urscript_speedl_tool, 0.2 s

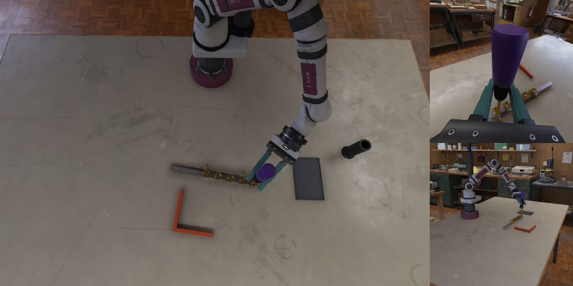R 121 627 86, -56 50 -66, -76 0 65, 29. Camera 781, 1 95 30, 100 -1 0

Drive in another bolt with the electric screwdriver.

speedl(in_tool([-0.002, 0.005, 0.005, 0.00, 0.00, 0.00]), a=5)
rq_move(255)
